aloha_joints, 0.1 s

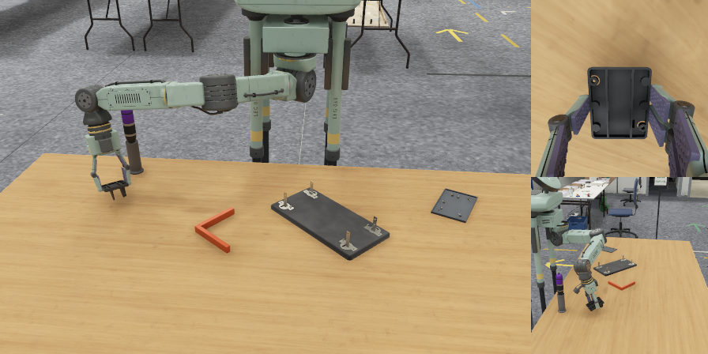R joints 26 103 101 75 -95 -94 -134, 555 -507 67, 20 16 -97, -58 82 1, 68. Torso joints 608. Base. Camera 1743 63 788, -86 -9 -50, -10 100 -1
[0.455, 1.795, 1.764, 1.309, -1.664, -1.635, -2.345, 0.56, 0.608, 0.000, 0.000, 0.000]

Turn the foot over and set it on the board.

[0.326, 1.754, 1.673, 1.329, -1.758, -1.571, -2.243, 0.47, 0.605, 0.000, 0.000, 0.000]
